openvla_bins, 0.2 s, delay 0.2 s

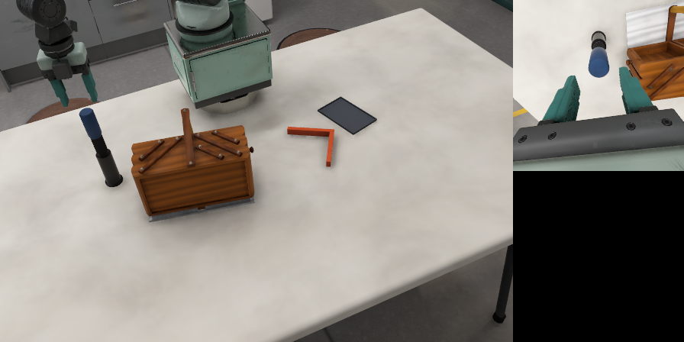R -407 -170 1124, 8 71 70, 98 -18 6, 55. Camera 920, -8 -71 -70

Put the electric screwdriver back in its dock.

done
